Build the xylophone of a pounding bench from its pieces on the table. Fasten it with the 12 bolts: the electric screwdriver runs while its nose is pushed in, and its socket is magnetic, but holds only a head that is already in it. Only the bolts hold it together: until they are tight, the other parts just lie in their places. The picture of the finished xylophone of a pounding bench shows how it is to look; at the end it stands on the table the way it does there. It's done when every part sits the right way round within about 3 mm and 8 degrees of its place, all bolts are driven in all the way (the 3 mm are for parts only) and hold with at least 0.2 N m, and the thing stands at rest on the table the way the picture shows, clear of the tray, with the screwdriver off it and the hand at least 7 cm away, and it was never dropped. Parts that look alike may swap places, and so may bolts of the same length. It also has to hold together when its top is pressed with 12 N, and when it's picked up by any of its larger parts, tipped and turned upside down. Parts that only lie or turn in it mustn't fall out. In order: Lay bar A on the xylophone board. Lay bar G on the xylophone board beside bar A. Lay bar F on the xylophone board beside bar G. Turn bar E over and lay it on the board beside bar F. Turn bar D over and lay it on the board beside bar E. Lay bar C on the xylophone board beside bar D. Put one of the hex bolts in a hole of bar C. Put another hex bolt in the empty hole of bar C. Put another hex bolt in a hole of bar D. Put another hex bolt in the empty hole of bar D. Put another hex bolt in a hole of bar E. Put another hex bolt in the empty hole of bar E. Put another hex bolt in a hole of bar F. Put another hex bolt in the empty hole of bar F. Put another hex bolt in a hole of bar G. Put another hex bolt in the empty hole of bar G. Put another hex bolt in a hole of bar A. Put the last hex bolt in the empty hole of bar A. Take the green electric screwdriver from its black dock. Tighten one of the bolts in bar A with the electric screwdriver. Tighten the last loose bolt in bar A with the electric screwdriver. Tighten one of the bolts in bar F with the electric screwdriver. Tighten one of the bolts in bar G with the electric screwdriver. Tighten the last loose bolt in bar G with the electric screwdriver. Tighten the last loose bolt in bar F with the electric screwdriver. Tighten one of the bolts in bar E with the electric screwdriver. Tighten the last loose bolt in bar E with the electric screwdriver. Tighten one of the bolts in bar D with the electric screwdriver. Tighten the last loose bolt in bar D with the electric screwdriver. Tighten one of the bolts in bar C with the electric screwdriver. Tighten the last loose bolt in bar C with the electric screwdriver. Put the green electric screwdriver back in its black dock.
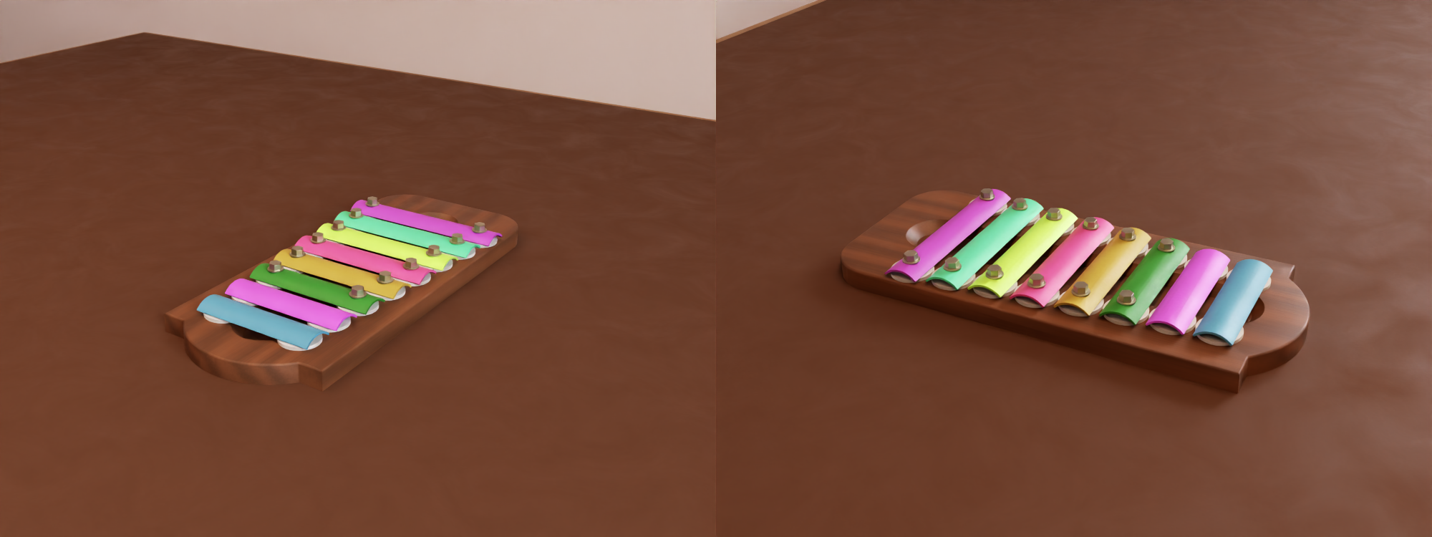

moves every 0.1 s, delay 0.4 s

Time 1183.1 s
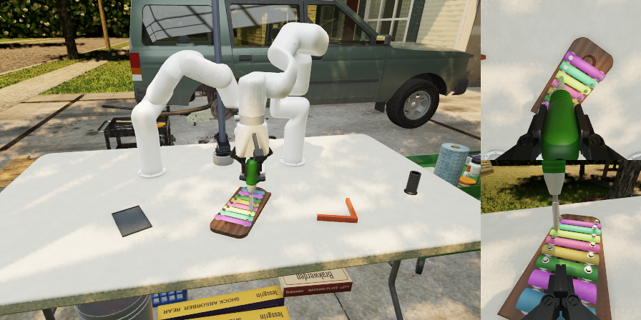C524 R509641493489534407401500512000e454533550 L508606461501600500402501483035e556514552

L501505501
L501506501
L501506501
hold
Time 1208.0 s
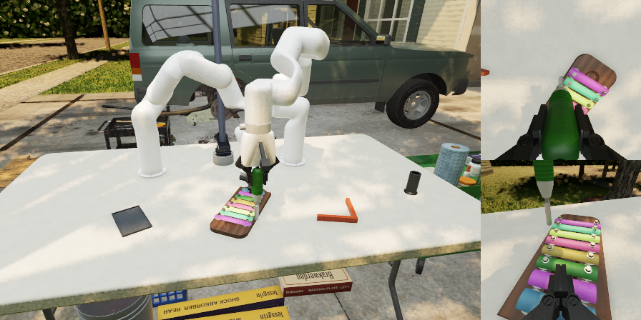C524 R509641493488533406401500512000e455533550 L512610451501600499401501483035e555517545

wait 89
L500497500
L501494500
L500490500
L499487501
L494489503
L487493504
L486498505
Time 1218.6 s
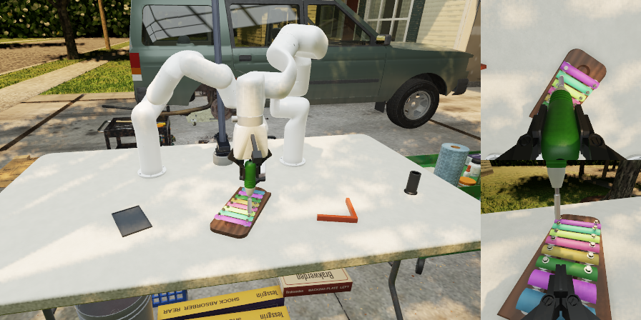C524 R509641493488533406401500512000e455533550 L507605453501600499401501483035e554516546

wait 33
L500501500
L500504501
L500505501501500500500
L500503501
L500502500
L500502500
L500502500
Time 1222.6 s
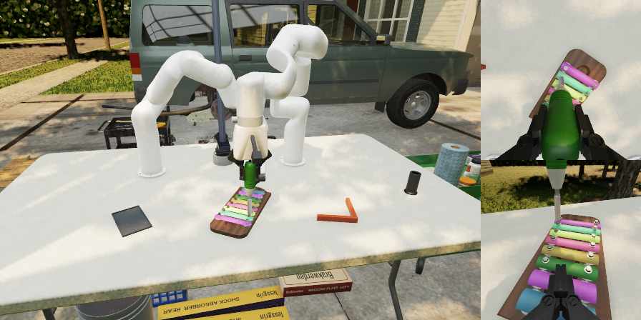C524 R509641493488533406401500512000e455533550 L507606454501600499401501483035e554516546

L500503501
L501504501
hold
hold
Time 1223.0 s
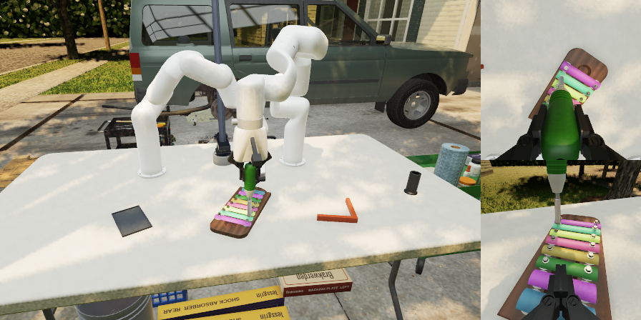C524 R509641493488533406401500512000e455533550 L506607454501600500401501483035e554517546

hold
hold
hold
hold
hold
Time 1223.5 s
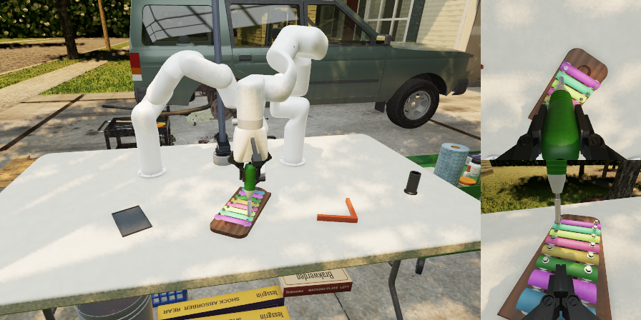C524 R509641493488533406401500512000e455533550 L506607454501600500401501483035e554517546

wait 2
L501505501
L501506501
L501506501
L501506501
L502507502
hold
L502507502
hold
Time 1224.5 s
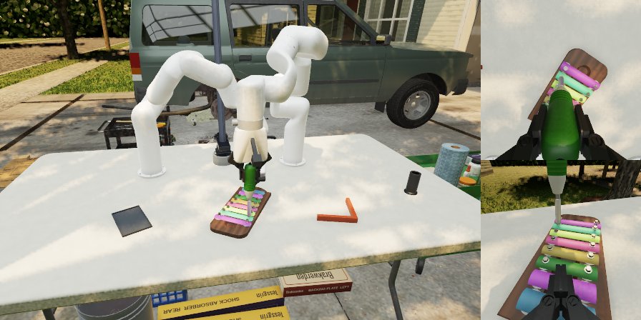C524 R509641493488533406401500512000e455533550 L506608454501600499401501483035e554517546

hold
hold
hold
hold
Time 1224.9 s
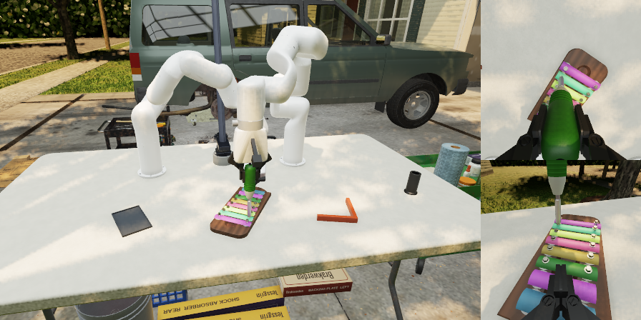C524 R509641493488533406401500512000e455533550 L506608454501600499401500483035e554517546

hold
L501504501
L501505501
L501506501
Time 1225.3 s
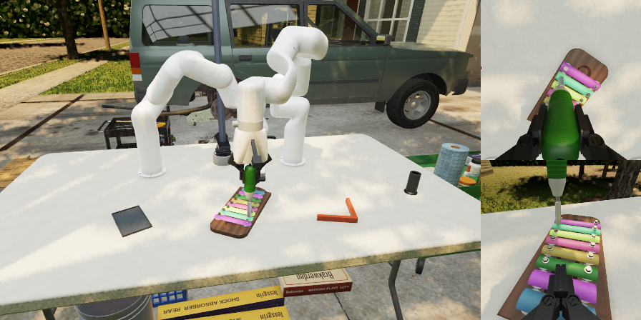C524 R509641493488533406401500512000e455533550 L506609454500600499401500483035e554517546

L501507502
hold
L502506502
L502507501
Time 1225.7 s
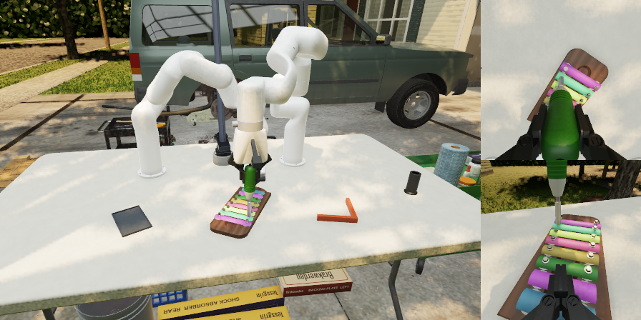C524 R509641493488533406401500512000e455533550 L506609454501600499401501483035e554517546

hold
hold
L501507502
hold
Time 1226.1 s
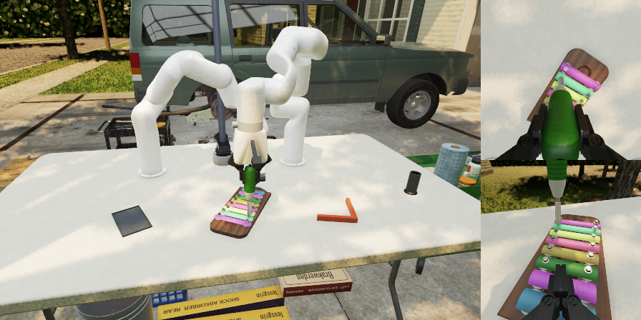C524 R509641493488533406401500512000e455533550 L506609454501600499401500483035e554517546

hold
L502507502
hold
L502507501
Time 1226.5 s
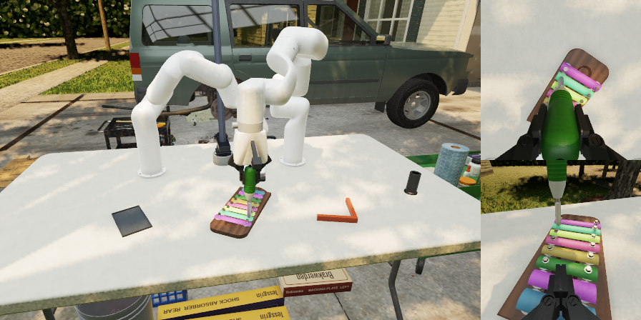C524 R509641493488533406401500512000e455533550 L506610454501600499401501483035e554517545

hold
L502507502
hold
hold
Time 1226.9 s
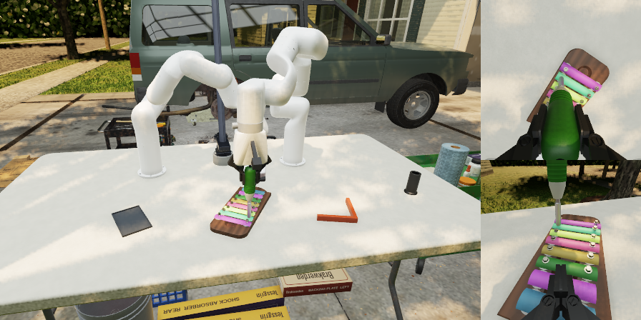C524 R509641493488533406401500512000e455533550 L506610454501600499402501483035e554517545

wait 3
L501506502
L501503502
L501498502
L501494502
L501491502
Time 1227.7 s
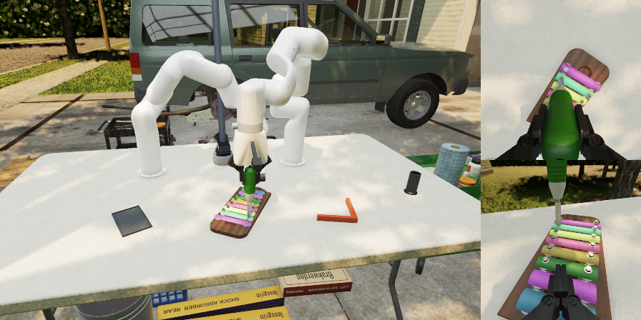C524 R509641493488533406401500512000e455533550 L506610454501600499401501483035e554517545

L497487502
L492487503
L482493505
L476498507
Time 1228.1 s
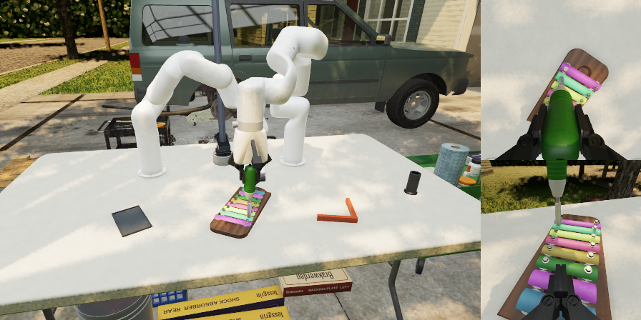C524 R509641493488533406401500512000e455533550 L506609454501600499401500483035e554516546

L472499510
L473498510
L474499511
L476500511
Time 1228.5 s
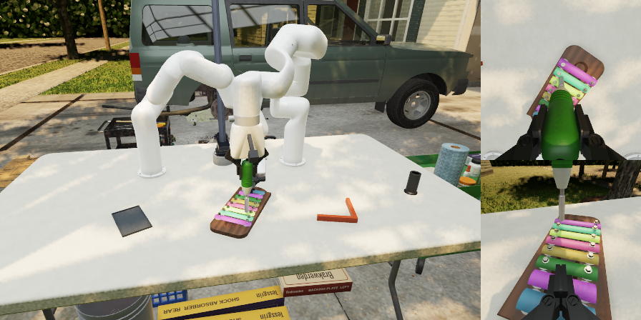C524 R509641493488533406401500512000e455533550 L503605455501600500402501483035e553516546

L480498508
L488498503
L495499501
hold
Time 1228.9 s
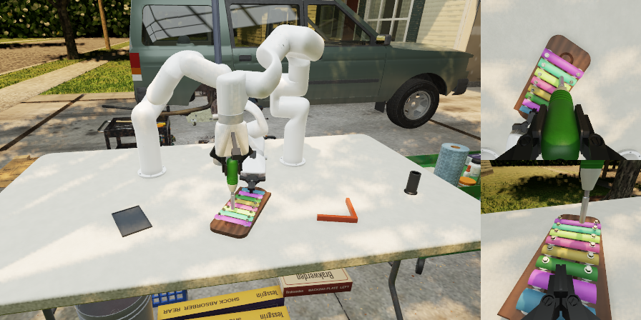C524 R509641493488533406401500512000e455533550 L491605460502600500402502483035e550517546

hold
hold
hold
hold
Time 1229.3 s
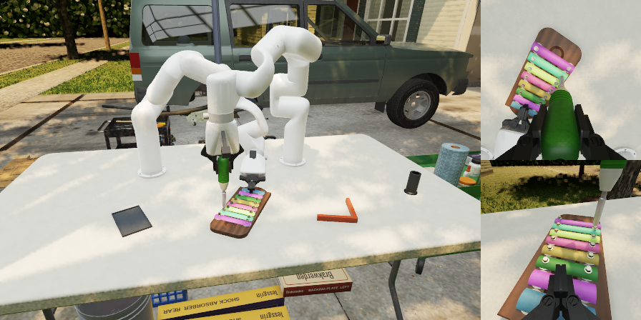C524 R509641493488533406401500512000e455533550 L485605462501600500401501483035e549518545

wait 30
L500501499
L500503499
L500504500
L500503500
L500502500
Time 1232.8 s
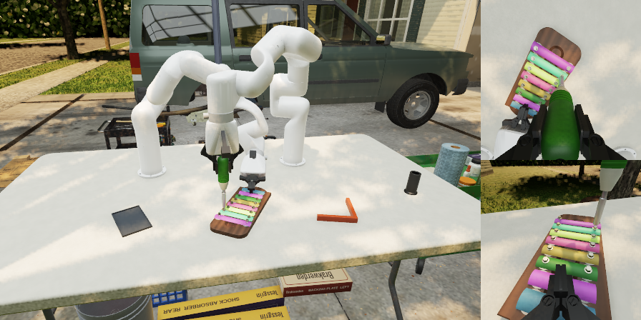C524 R509641493488533406401500512000e455533550 L485605462501600500401501483035e549518545

L500502500
hold
L501503501
L501504501
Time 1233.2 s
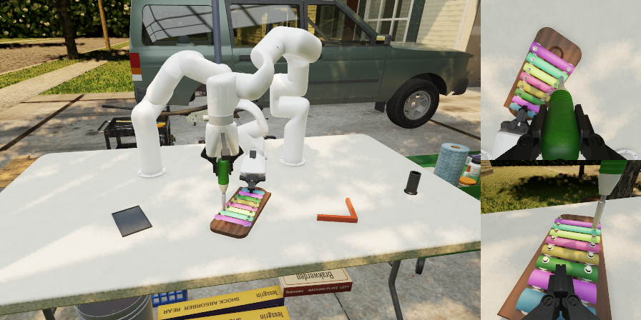C524 R509641493488533406401500512000e455533550 L485607462501600500401501483035e549518544

L501505502
hold
hold
hold
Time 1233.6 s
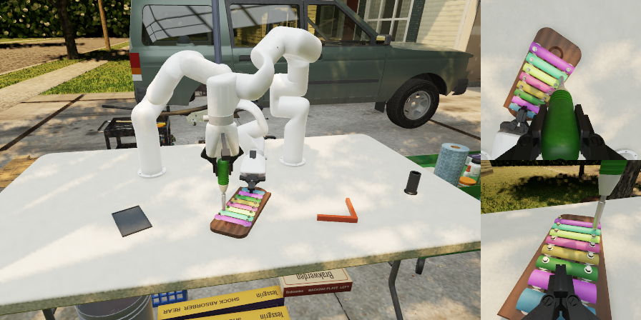C524 R509641493488533406401500512000e455533550 L485607462501600499401501483035e549518544

hold
hold
hold
hold
